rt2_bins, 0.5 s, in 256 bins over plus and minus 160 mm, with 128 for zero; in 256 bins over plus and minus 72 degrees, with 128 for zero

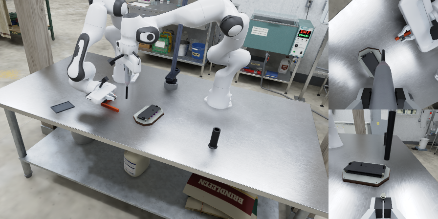R 489 -186 107, 0 99 -15, 100 1 3, 2. L 504 -86 305, -5 -8 -100, -57 -82 9, 32. Camera 1554 472 842, -80 -26 -54, -36 93 8

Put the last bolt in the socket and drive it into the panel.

0 126 137 128 130 130 127 255 117 76 140 135 123 127 255
